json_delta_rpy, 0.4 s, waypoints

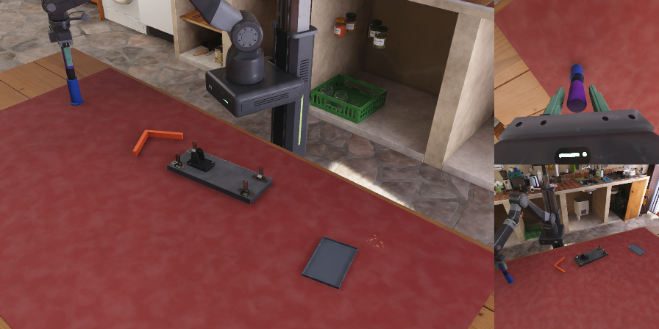R 641 -261 175, 0 0 -100, 5 100 0, 48. Base. Camera 933 1578 971, -40 -71 -59, -87 49 0

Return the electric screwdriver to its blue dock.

{"arm": {"position": {"x": 0.7, "y": 0.3, "z": 53.9}, "rotation": {"roll": 0.0, "pitch": 0.1, "yaw": 0.0}}, "base": {"forward": 0.1, "left": 0.0, "turn_left": 0.0}}
